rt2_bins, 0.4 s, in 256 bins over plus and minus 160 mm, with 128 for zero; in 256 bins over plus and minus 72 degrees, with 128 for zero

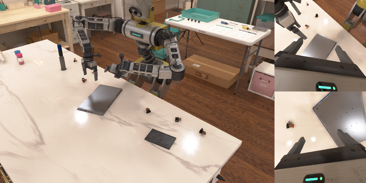R 402 -170 882, 0 0 -100, 0 100 0, 110. L 352 24 951, -26 -76 -60, -69 58 -44, 110. Base. Camera 1246 1035 1683, -62 -56 -54, -67 74 0

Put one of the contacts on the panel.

0 128 128 128 128 128 128 0 136 147 89 166 105 92 0 128 128 128
